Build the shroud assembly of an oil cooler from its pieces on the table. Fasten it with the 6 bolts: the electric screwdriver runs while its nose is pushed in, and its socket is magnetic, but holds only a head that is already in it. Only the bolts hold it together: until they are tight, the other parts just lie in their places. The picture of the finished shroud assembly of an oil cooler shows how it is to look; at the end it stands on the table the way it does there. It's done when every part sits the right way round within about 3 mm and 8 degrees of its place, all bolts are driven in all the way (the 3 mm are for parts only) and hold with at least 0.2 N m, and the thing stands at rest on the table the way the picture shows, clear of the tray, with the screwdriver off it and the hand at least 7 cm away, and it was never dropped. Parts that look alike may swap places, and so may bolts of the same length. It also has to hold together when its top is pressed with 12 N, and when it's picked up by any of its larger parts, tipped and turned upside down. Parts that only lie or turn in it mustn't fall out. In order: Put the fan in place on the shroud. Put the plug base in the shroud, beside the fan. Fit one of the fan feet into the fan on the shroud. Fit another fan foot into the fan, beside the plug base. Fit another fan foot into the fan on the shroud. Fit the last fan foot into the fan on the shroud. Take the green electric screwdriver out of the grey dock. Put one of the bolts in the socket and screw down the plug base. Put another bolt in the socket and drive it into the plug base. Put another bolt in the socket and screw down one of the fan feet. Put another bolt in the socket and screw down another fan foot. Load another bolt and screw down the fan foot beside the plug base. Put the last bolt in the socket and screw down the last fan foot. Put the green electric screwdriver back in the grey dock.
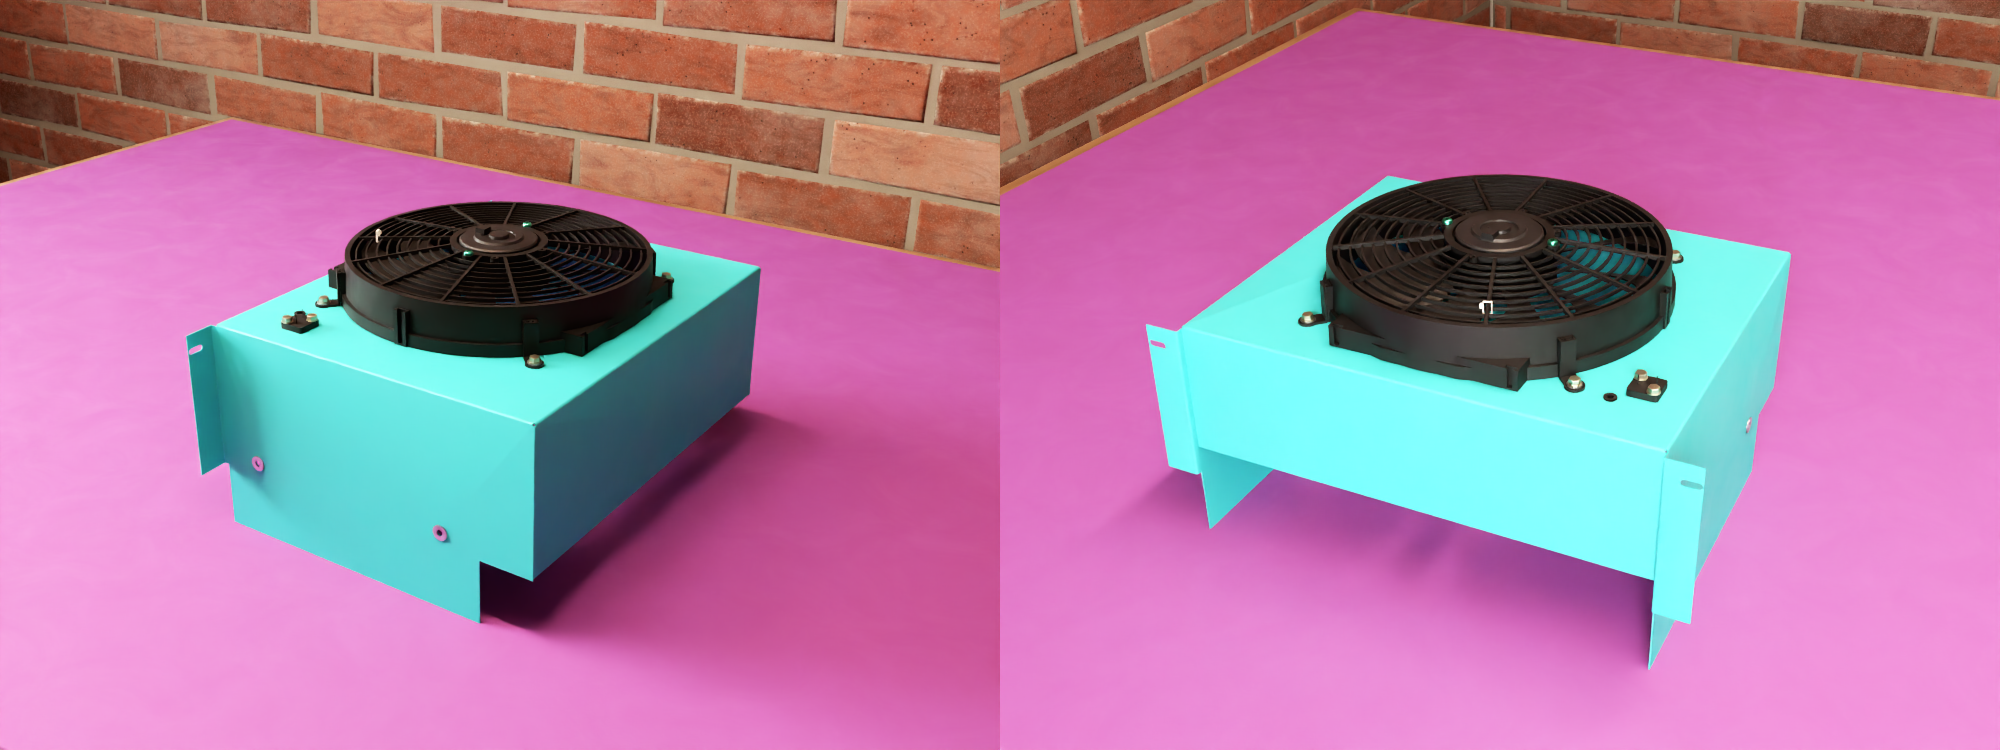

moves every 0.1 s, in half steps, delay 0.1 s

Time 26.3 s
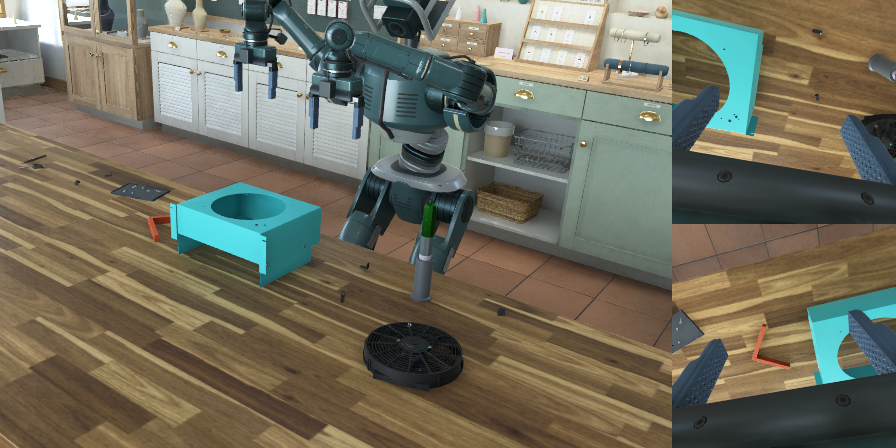C523 R450608724500600500579500439110e450549801 L504610646500600500580500440110e575578650

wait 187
R496498502497504499500
R489496505495510498500
R479494508492516497500
R472492511489522496500e501508529
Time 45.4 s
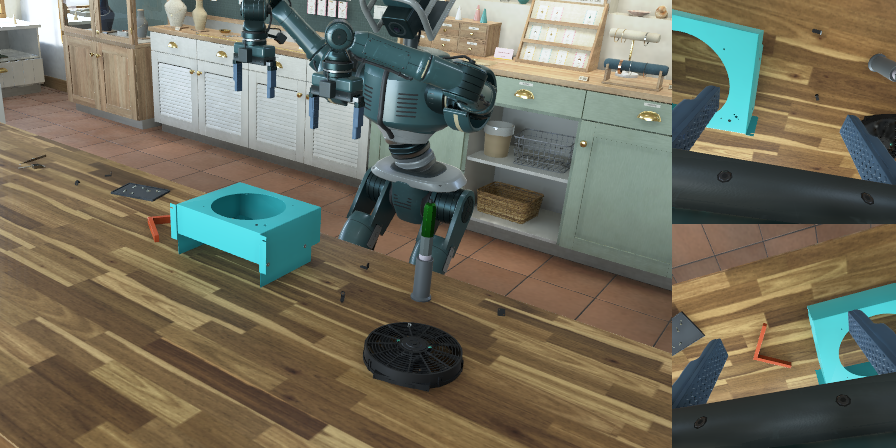C523 R449607725501600498577498436110e449550802 L504610646500600501580500440110e575578650

R467490514488530495500
R462490518485536492500
R457492521480540487500e499528552
R451492524477544485500
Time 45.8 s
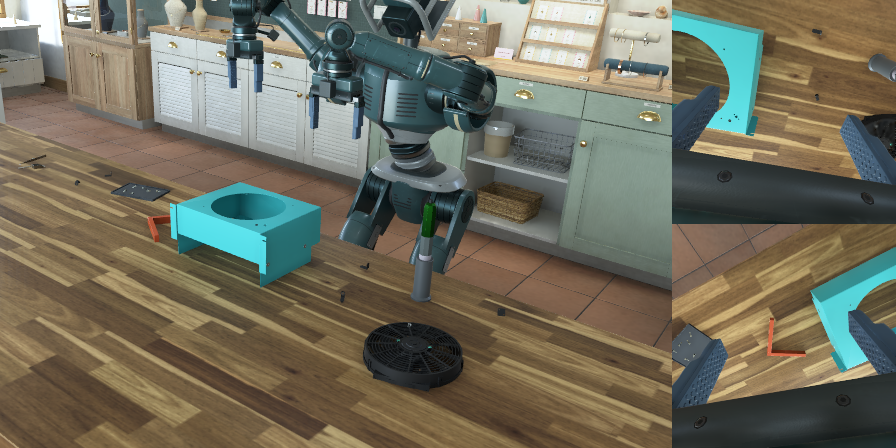C523 R441605728504599488561488422110e449554810 L504610646500600501580500440110e575578650

R450494525476548483500e497540557
R448502525476550478500
R449508523475552472500e495558554
R452514519473552468500
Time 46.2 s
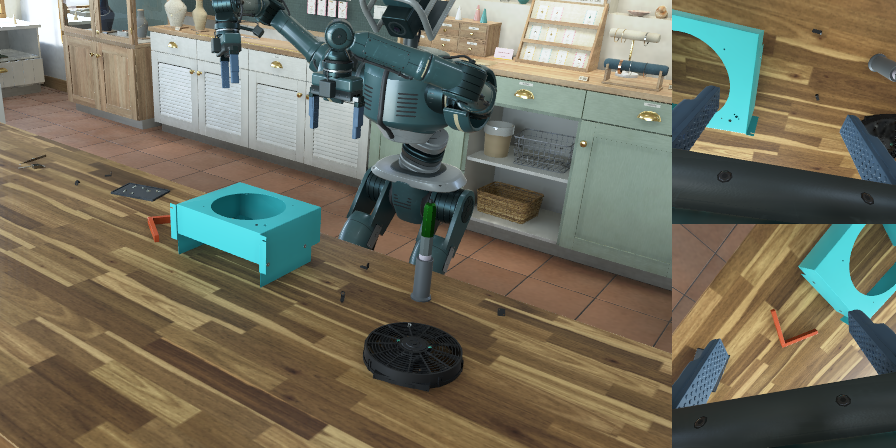C523 R430604733509594467527466410110e448563823 L504610646500600501580500440110e575578650

R455520513474552464500e490576543
R461528501474550457500
R467534487475546452500
R474538475475542450500e479592508
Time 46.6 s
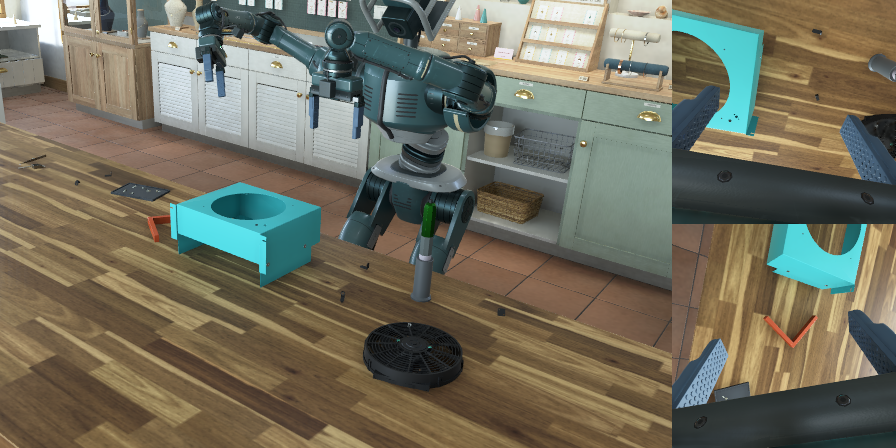C523 R420608736517581444478447418110e446580833 L504610646500600500580500440110e575578650

R486540458479536448500e476596492
R499540438482528444500e472592474
R510538424485522443500e471586459
R522530409491518444500e470574443
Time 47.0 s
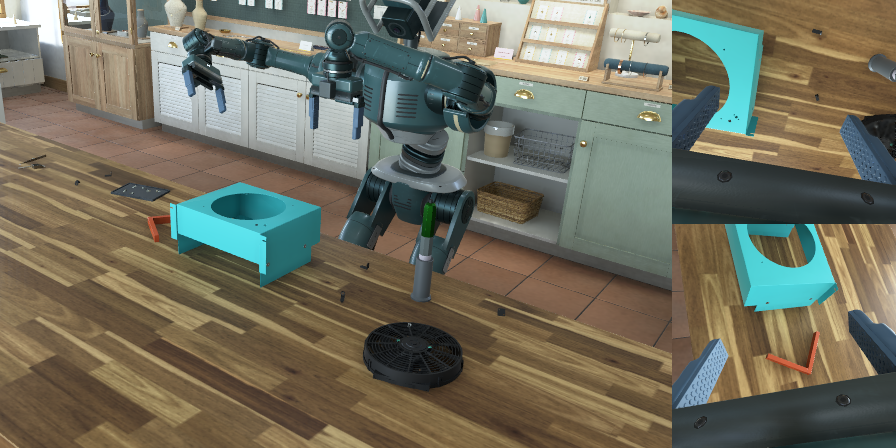C523 R416617727529561426437454438110e440601831 L504610646500600501580500440110e575578650

R538530399498510450500e469564428
R547530397504500458500e468552416
R557534399510490471500e471536405
R565542406515480486500e476524396
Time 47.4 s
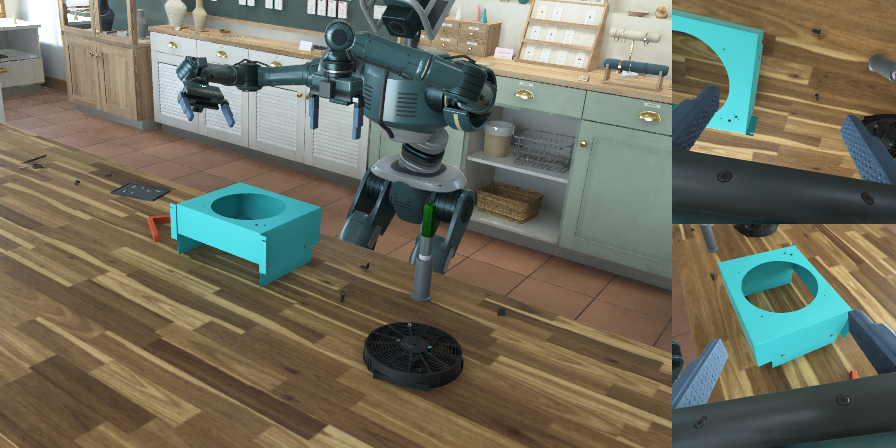C523 R424625706543545422419481444110e434615815 L504610646500600500580500440110e575578650

R570546415521474498500e480508392
R571542423525472506500e485494392
R570532430527472514500e492480393
R564526440527474518500e498468396
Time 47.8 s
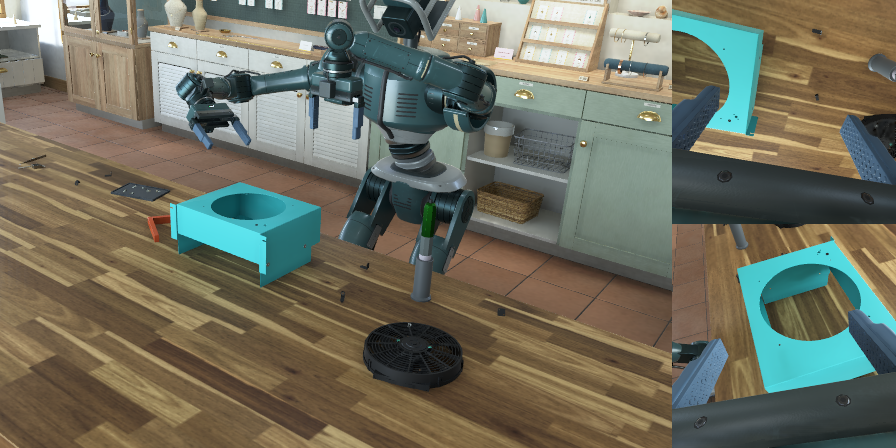C523 R437633689557551436428493430110e429618791 L504610646500600500580500440110e575578650

R557520448527478523500
R547516455525482528500e511454412
R538512464524484531500
R526506472522486532500e519446430
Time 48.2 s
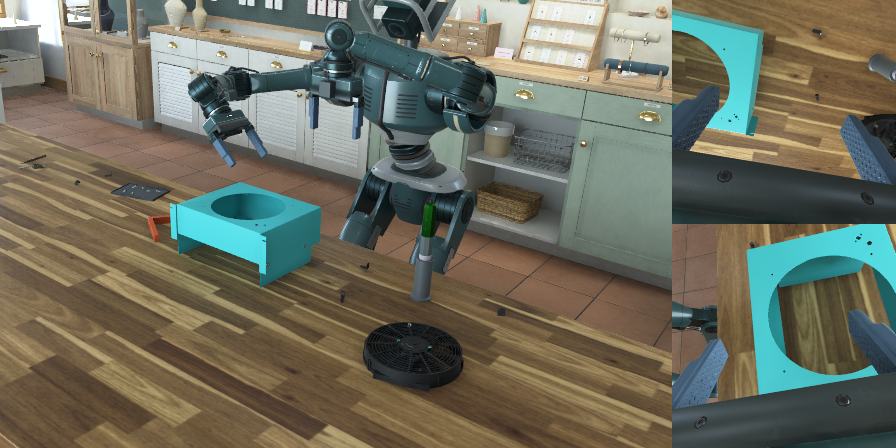C523 R452639674557573463445500417110e430610769 L504610646500600500580500440110e575579650

R517502476519490531500
R510496480517494530500e522450449
R504496485515494526500
R500492487511496523500e521458465
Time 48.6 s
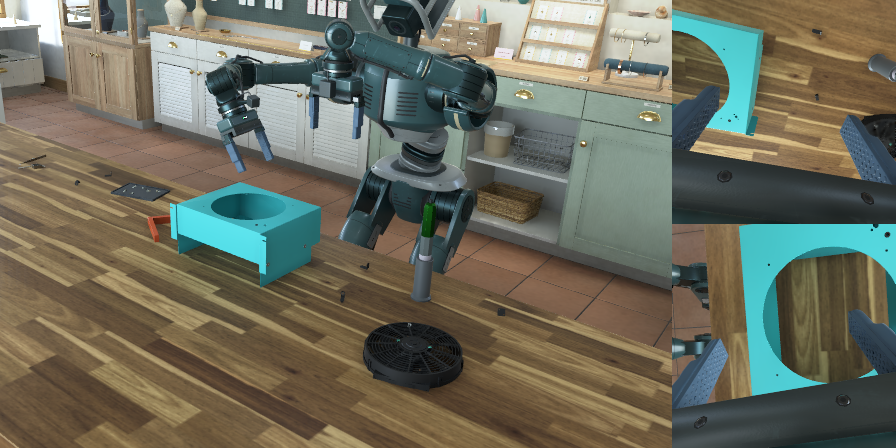C523 R456640669540589479452502412110e435599755 L504610646500600500580500440110e575578650

R499492489508498521500
R496490493506498517500
R496494495506500513500
R499498498504500507500
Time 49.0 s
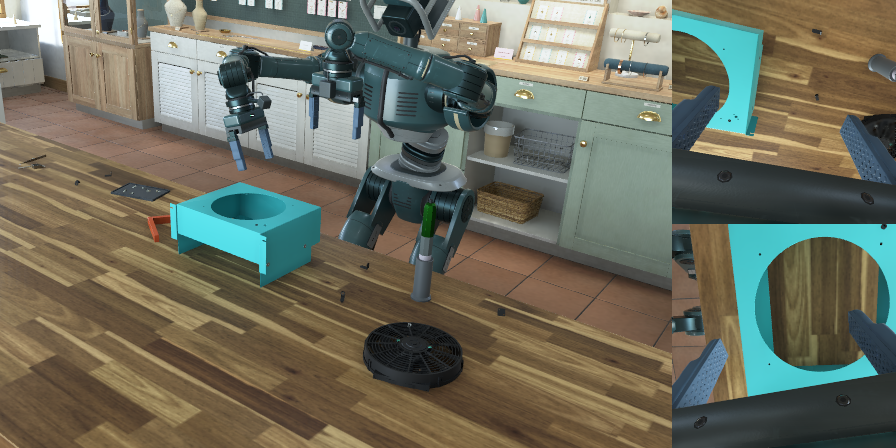C523 R456638666526596487454500411110e439592749 L504610646500600501580500440110e575578650

hold
hold
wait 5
B501501500
B501504500
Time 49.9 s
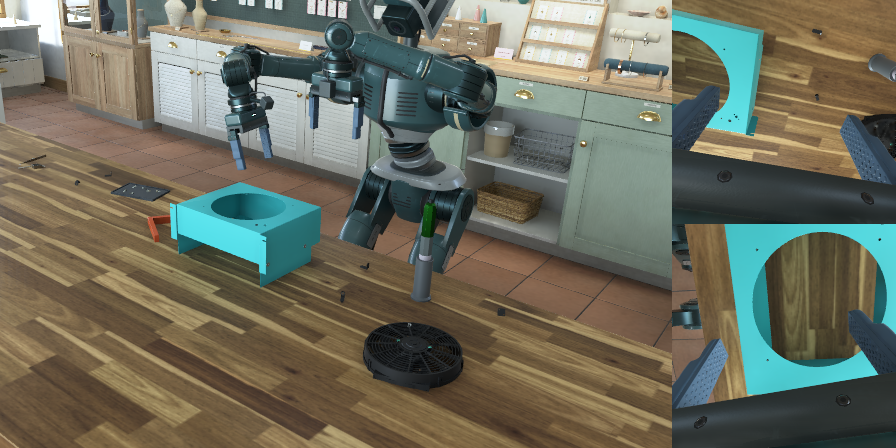C523 R456637666523597488454500411110e440591748 L504610646500600500580500440110e575578650

B502507500
B503510500
B505513500
R499500498 B506516500
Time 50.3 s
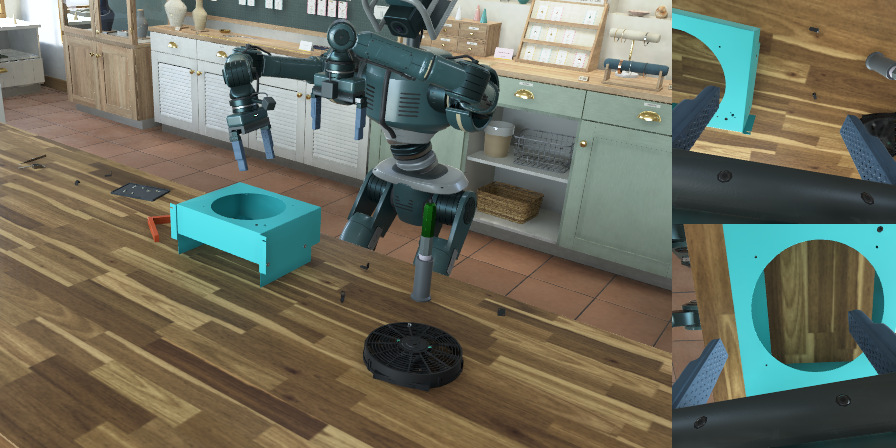C523 R457637664523597488454500411110e441591746 L506610643500600500580500440110e577578647

B506518500
B507521500
B508523500
B509525500
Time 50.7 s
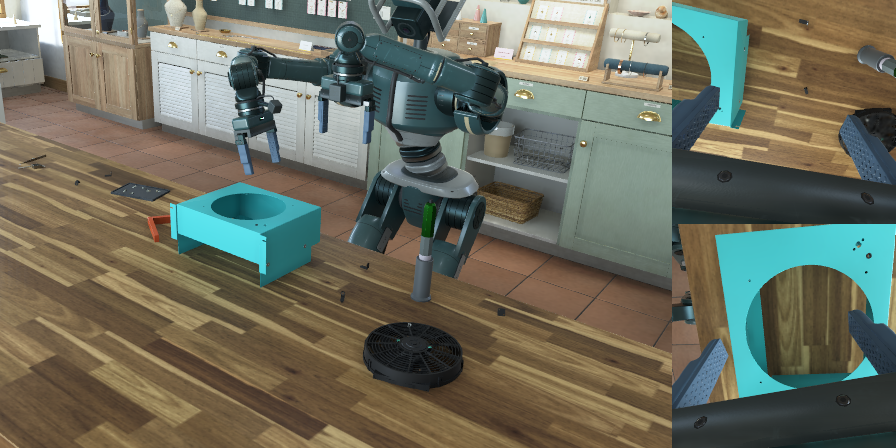C523 R462637657523597488454500411110e446591739 L511610636500600500580500440110e581578640

B509528500
B510530499
B511531499
R500500500 B511533500
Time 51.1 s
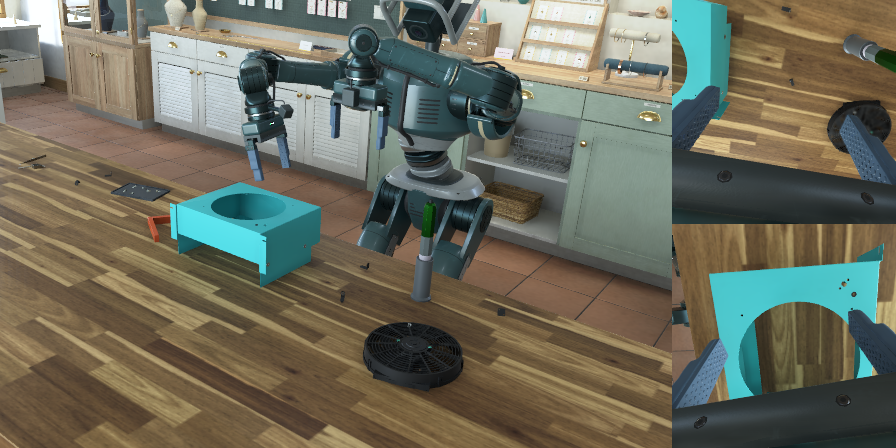C523 R469637646523597488454500411110e454591728 L518610626500600500580500440110e589578630

B512535500
B512536500
B513537500
B513537500
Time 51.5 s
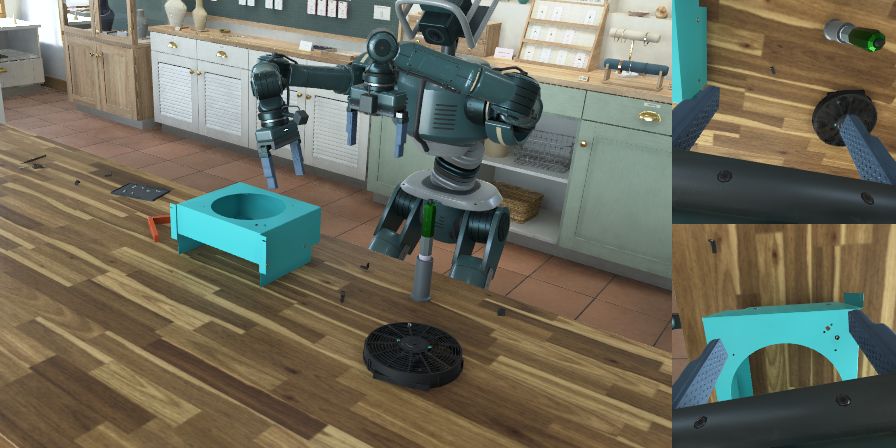C523 R478637633523597488454500411110e463591715 L527610613500600500580500440110e598578616

B513538500
B513539500
B514539499
B514539499
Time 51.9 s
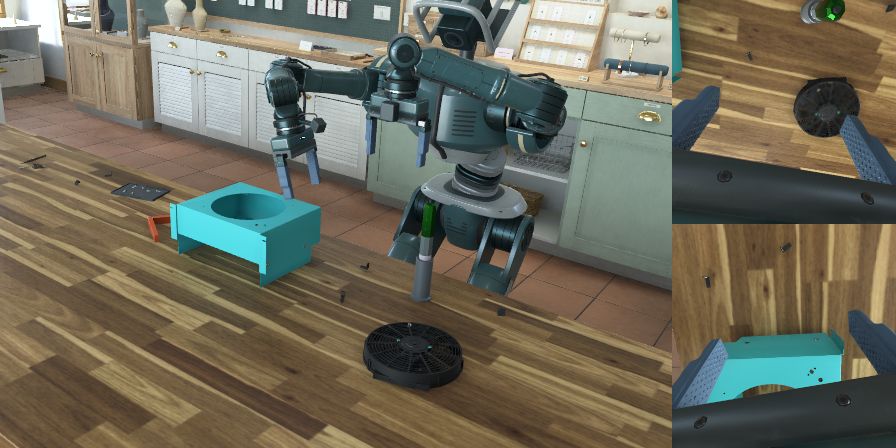C523 R488637619523597488454500411110e473591700 L537610598500600500580500440110e608578602

B513539500
B513538500
B513538500
B513537500
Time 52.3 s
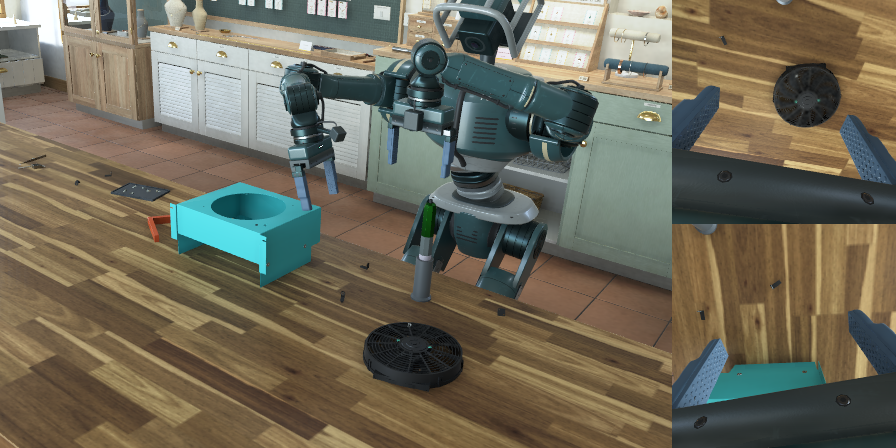C523 R499637604523597488453500412110e483591685 L547610583500600501580500439110e618578587

B512536500
B512534500
B511533500
B511532500
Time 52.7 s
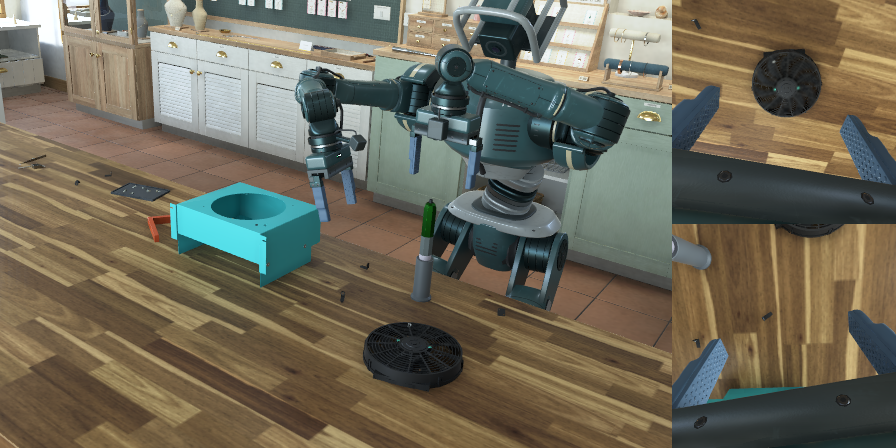C523 R508637590523597488453500412110e492591671 L557610569500600501580500439110e627578573

B510530499
B509527499
B509525500
B508523500
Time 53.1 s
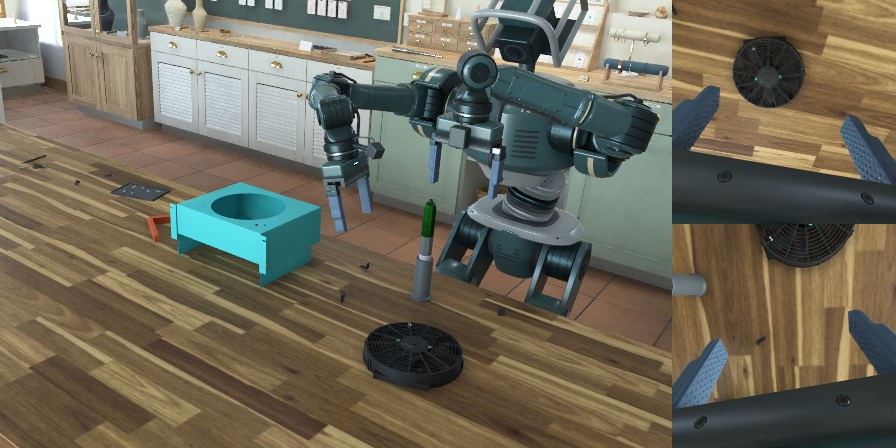C523 R516637578523597488453500412110e500591660 L564610557500600501579500439110e635578561

B507521500
B506519500
B505516500
B505513500
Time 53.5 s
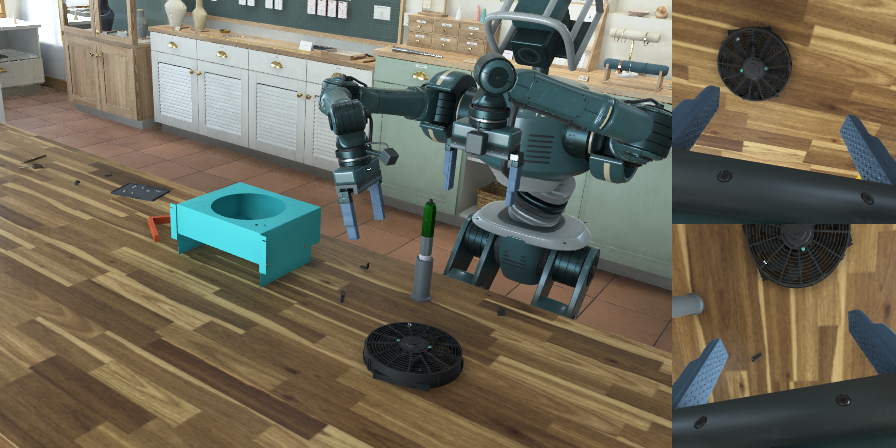C523 R522637570523597488453500412110e506591652 L570610549500600501580500439110e641578553

B504510500
B502507500
B501504500
hold
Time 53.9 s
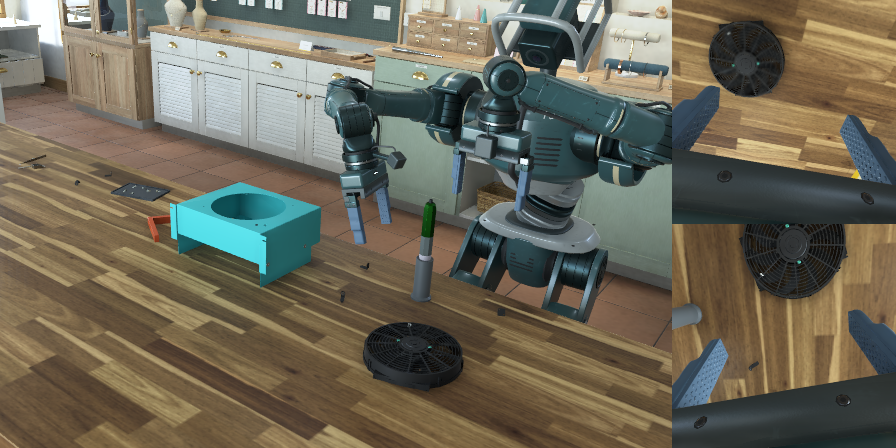C523 R524637566523597488453500412110e509591648 L573610545500600501580500439110e644578549

hold
hold
hold
hold
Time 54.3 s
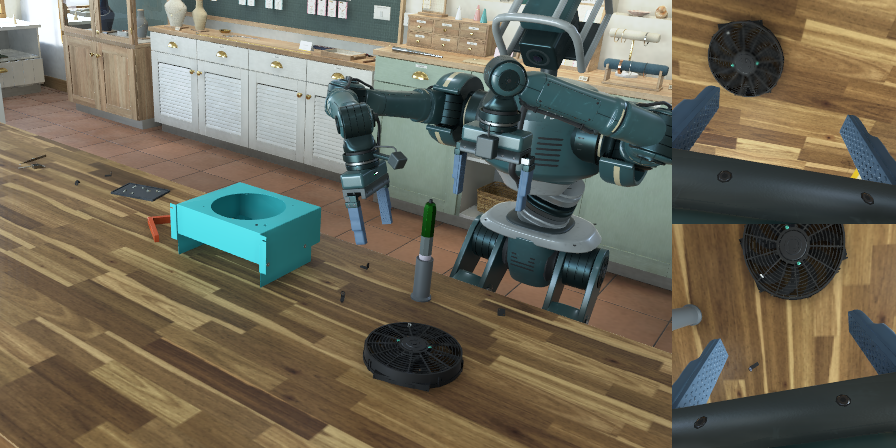C523 R524637566523597488453500412110e509591647 L573610545500600500580500439110e644578548

hold
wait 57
R499506498500500500496 L499510498501492502496
R499518498 L500530496502478504500e513500496
R497532495500500500490 L500554491504460505489
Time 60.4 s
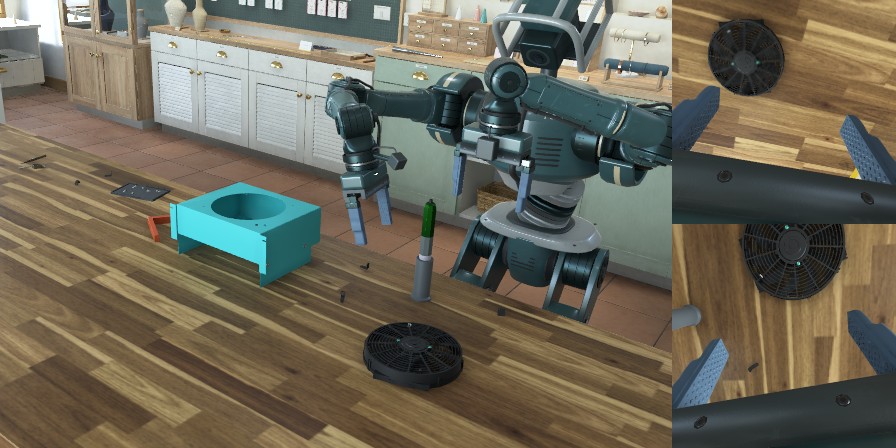C523 R524638565523597488453500412106e509591647 L573612545499600501582501443106e644578548

R496542491 L499576485505442506500
R495552489500500500491 L498594483508432507492e527538482
R494560487 L498598483508428507500
R492566488500500500490 L499596485510428506492
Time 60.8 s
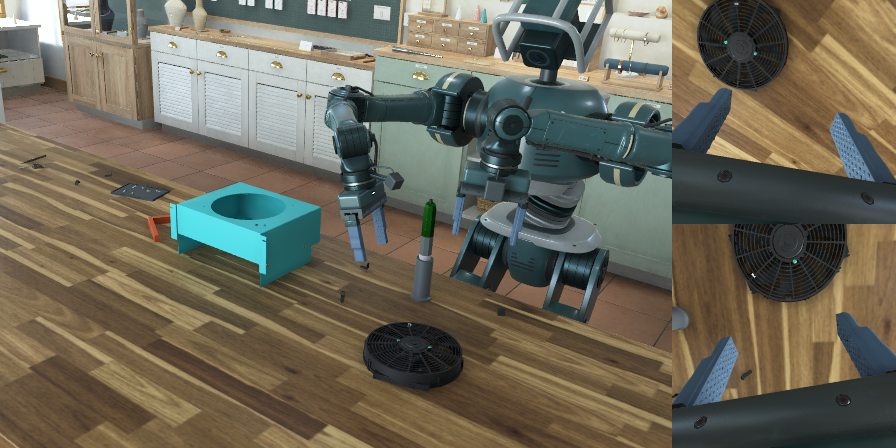C523 R523648563523597488453500412090e509595646 L572630542494600504599507485090e649584545

R489568487 L500596487512428507500
R489568487500500500490 L500596487514426506492
R492566488 L503598488516426506500
R493566490498500501492 L502598486515428504492
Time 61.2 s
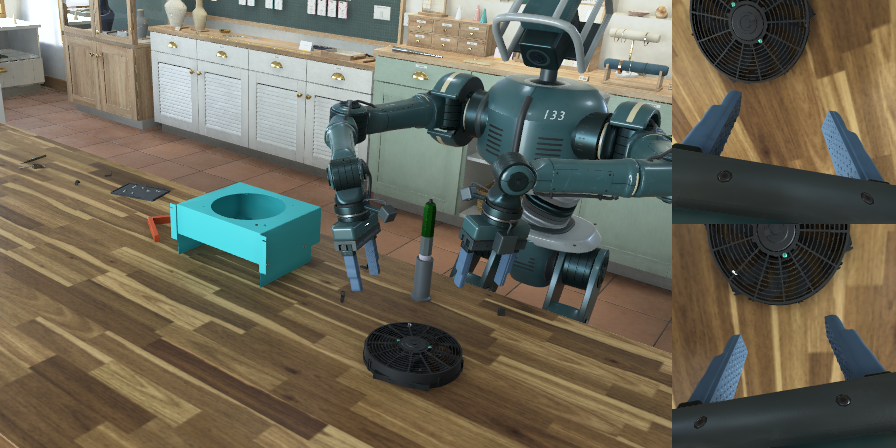C523 R521663561523597489453501412071e511603643 L572651539487599508591509541074e654594543

R494566492 L502596486517428503500
R495562494500500500497 L500594487517432503494
R497554495 L498590487515440504500
R497542495 L499576489512458501500
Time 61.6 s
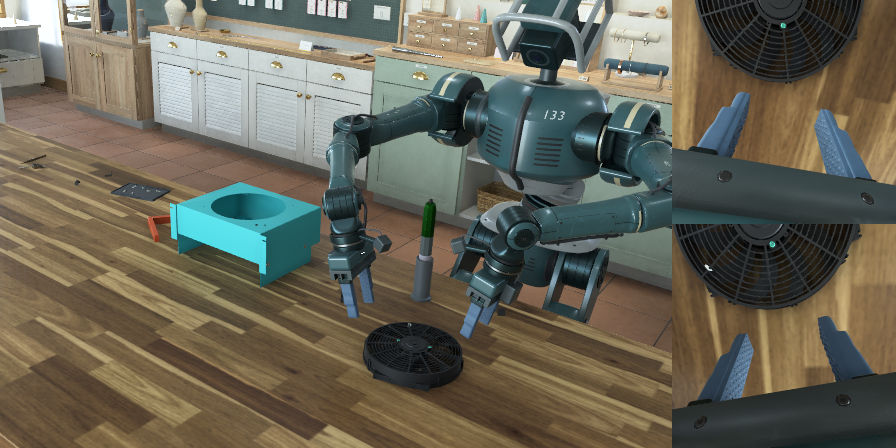C523 R520677559523597489454501411060e514610640 L572672536480597512558502582060e656605542

R498532496 L499556494505480502500
R500518500 L499534498501494502500e496510502
R500508500 L500514500
hold
